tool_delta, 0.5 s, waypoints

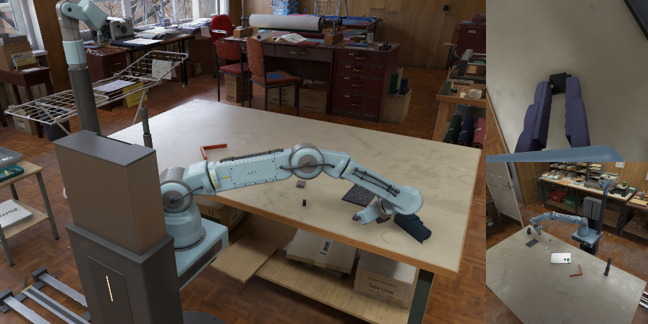R 386 751 1104, -48 65 59, 77 0 64, 16. Base. Camera 1543, -1 44 90, 100 2 0

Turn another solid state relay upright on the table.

R494500503500509500493
